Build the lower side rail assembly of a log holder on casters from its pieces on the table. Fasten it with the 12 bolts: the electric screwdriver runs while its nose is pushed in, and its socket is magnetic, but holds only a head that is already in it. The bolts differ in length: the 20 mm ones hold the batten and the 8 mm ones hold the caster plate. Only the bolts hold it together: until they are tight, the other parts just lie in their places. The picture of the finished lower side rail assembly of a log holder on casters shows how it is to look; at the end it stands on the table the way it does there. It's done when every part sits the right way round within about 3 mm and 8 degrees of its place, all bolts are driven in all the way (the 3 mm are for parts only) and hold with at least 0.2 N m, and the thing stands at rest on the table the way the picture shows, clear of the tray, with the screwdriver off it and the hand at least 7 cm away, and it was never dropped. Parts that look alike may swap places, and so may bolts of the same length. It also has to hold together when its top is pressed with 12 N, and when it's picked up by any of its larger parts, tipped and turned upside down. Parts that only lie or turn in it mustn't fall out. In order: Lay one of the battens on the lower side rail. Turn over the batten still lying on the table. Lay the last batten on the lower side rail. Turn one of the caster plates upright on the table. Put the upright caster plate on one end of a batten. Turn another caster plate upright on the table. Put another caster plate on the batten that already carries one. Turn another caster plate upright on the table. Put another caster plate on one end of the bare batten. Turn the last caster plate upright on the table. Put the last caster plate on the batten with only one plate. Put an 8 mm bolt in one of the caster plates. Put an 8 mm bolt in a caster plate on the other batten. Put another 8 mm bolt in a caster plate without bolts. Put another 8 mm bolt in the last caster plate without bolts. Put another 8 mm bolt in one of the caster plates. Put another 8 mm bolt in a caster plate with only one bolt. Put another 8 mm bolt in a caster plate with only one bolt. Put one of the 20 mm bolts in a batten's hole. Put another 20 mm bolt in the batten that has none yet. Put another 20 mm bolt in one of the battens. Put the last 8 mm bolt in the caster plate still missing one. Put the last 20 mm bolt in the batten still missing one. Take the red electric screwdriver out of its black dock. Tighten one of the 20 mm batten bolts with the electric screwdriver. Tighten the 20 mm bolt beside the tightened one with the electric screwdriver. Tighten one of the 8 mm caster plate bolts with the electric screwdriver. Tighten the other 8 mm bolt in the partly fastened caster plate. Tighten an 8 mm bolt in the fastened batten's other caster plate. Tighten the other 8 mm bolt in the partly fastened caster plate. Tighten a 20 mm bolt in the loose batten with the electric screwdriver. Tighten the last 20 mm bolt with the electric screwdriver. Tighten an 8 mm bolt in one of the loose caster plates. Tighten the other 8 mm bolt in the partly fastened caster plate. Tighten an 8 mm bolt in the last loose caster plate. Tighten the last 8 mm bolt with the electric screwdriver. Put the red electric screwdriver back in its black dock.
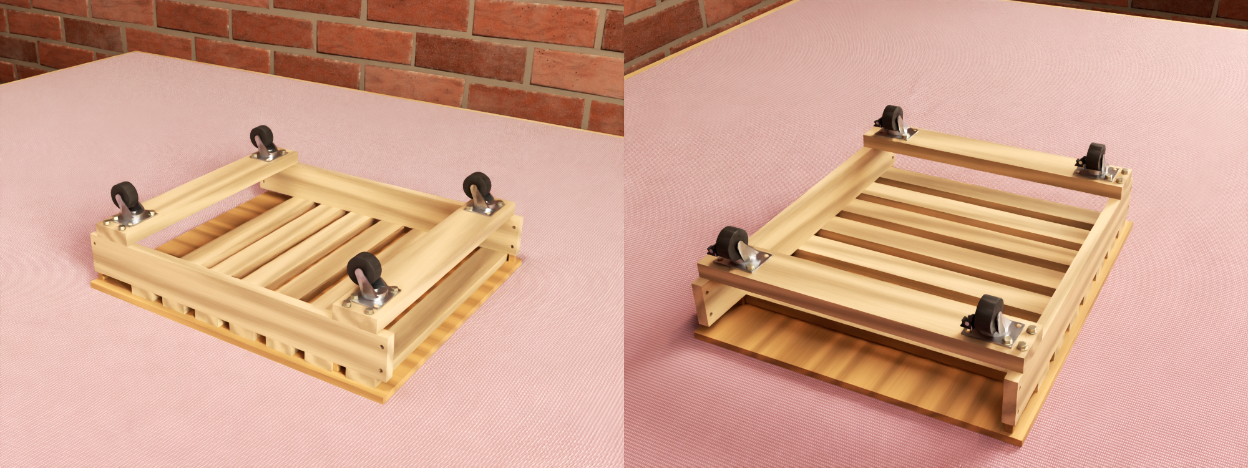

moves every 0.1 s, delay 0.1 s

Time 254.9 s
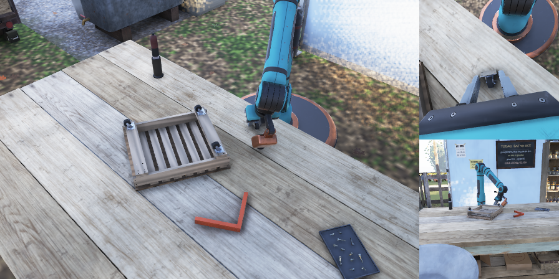C543 R542718507492587549599500517042

hold
R500499501500500500497
hold
R500499501500500500497
hold
hold
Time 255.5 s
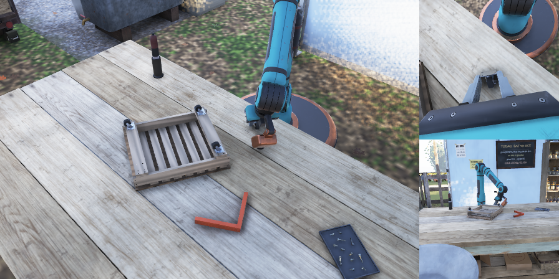C543 R542718507492587549599500517035

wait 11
R500498500
R500496500499500499500
R500493500497498498500
R501492501493496496500
R501492501488493492500
R501494501483490488500
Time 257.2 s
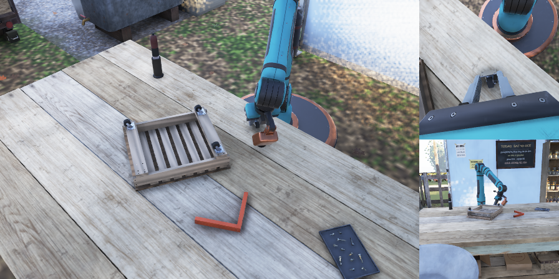C543 R543716506494590542598496521035

R501495501478487485500
R501495500475486483500
R501496501474485482500
R501497500473485481500
R501498501473484482500
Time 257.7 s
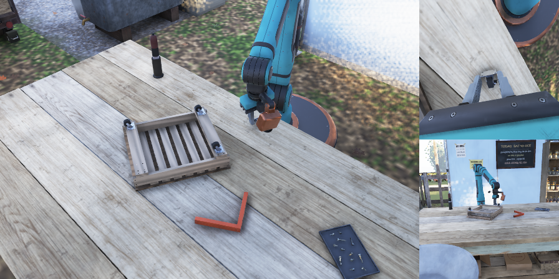C543 R543714506515599507587484546035

R501498501473485482500
R501500501474484482500
R501501501474485482500
R501502501474484482500
R501502501474485482500
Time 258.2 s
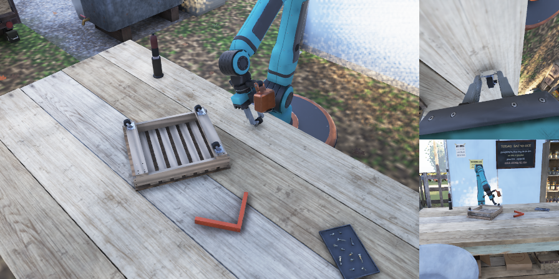C543 R543715506544586474568487572035

R501503501476486483500
R500504502478487485500
R500504502483490488500
R501503502489493492500
R501504502494496496500
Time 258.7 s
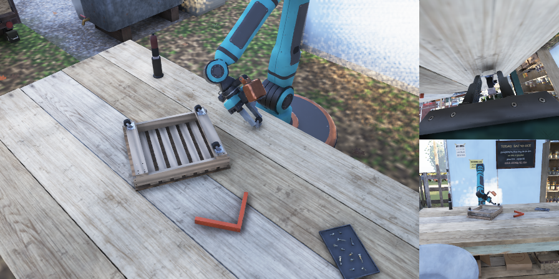C543 R543716507567563460552499585035

R500505502498498498500
R499505501
R499504501
R499503501
R499503501500500501513
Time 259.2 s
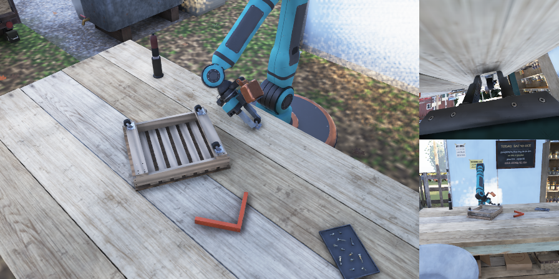C543 R543719507569561460550500586035

R500502501
hold
hold
hold
R500495500
R500490500
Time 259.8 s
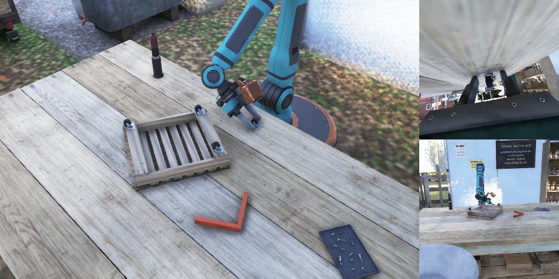C543 R543719507568561460550500586048

R501484500502500503500
R501480501504500507500
R501477501508500514500
R501477501511500519500
R502477499513500524500
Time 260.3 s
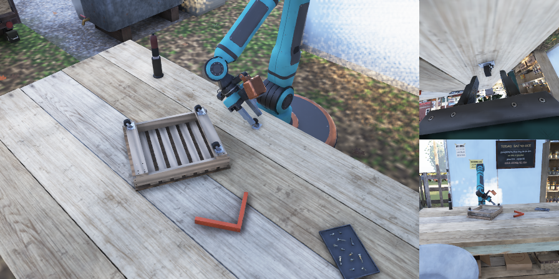C543 R543712507561571465550500586048

R503481499515500527500
R503491499516500529500
R503502499516500529500
R502508499515500527500
R501509499513500524500
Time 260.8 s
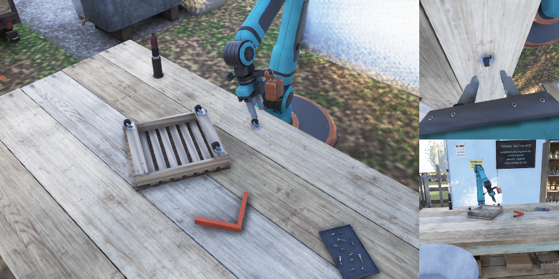C543 R544708507524596487550499586048

R500507500510500519500
R501505501507500513500
R501502501504500507500
R501500501
hold
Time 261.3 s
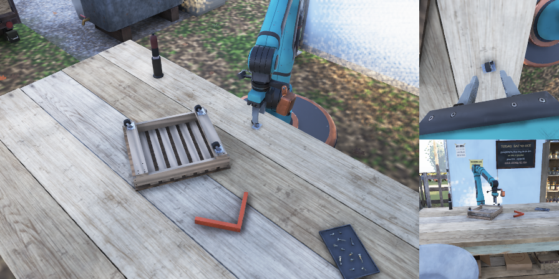C543 R544711506501600500550499586048

hold
hold
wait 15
R500499501499500500497
R500503501
R500508501499501500497
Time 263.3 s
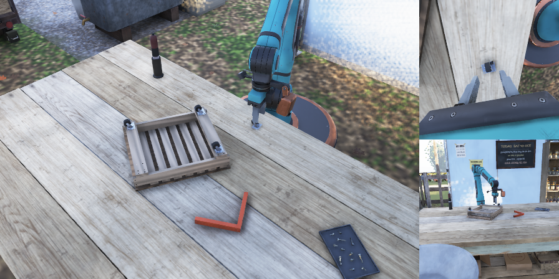C543 R544711506501600500550500586045

R500513501
R500514500500501501497
R500513501
R500511501500500500497
R500509501
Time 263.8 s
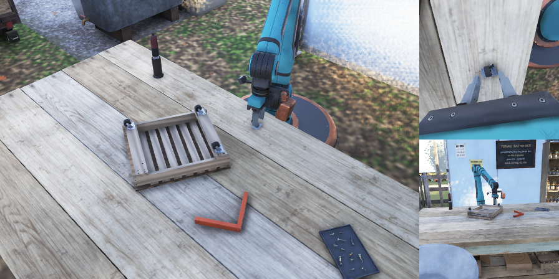C543 R544717506500600500551500586037

R500507501500500500497
R501505501
R501504501500500500497
hold
R500502501
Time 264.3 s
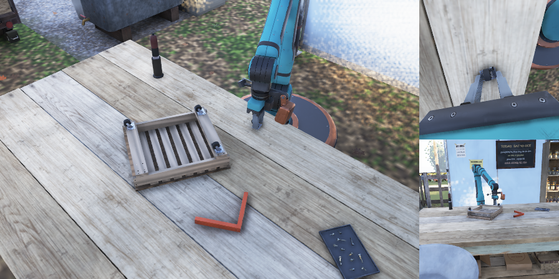C543 R544720507501600500551500586031

R500501501
R500501501
hold
R501500500500500500503
hold
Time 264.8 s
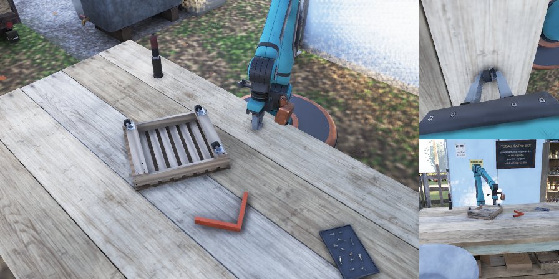C543 R544721507501600500551500586032

hold
R500499501499500500497
hold
R500499501500500500497
hold
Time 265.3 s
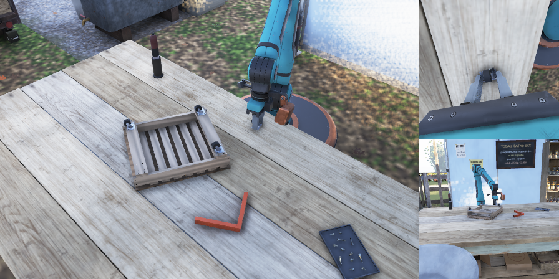C543 R544721507501600499551500586030

hold
R501499501
hold
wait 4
R500499501500500500491
hold
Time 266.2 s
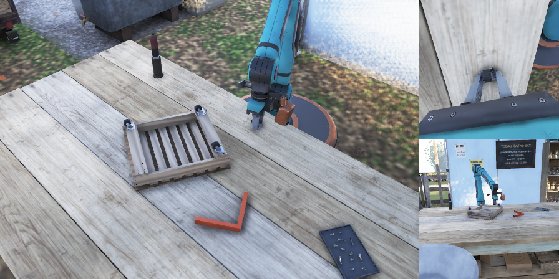C543 R544721507501600500551500586025

R500499501500500501492
R501499500499500501492
hold
hold
R500499501500500500492
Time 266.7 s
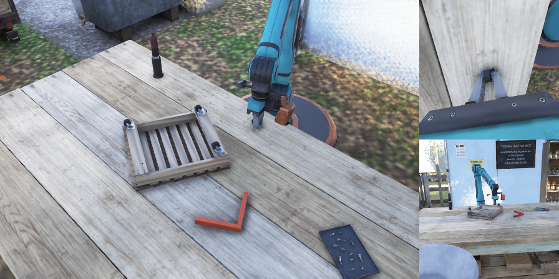C543 R544721507500600499551501586019

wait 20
R500498501
R500496500
R500492500
R498487499500498500500
R494481496500496500500
R487472491500494500500
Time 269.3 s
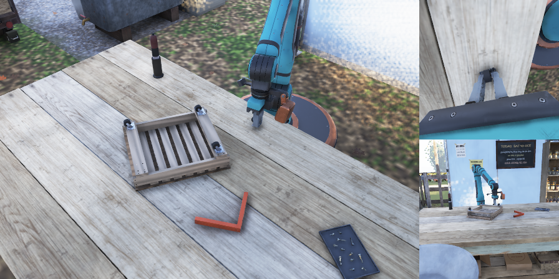C543 R543717506500600499549501587019

R479465485500492500500
R470461479500490500500
R462465473501489500500
R456473469501489500500
R452483465500488501500
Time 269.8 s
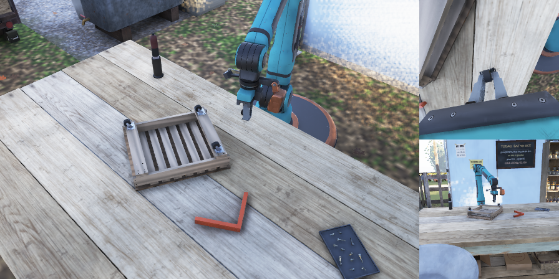C543 R529702496501600500535500594019

R450491464500488501500
R449495463500488501500
R449498464500488501500
R449498464500488501500
R449498464500488501500
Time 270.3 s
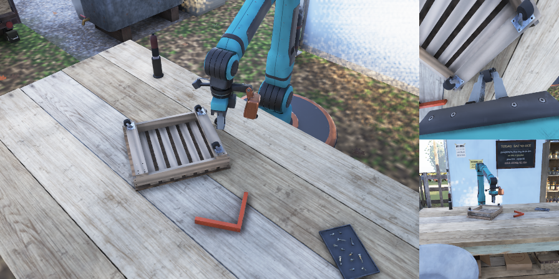C543 R505699479501600500517500599019

R449498464500489500500
R449499464499489500500
R449499464499489501500
R450499463499488501500
R450498463500488501500
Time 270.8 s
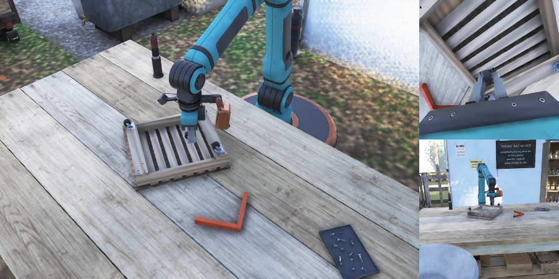C543 R482699462501600500498500600019

R451496464500488501500
R453494466500488501500
R459492471500488500500
R467492477500489500500
R476492483500490501500
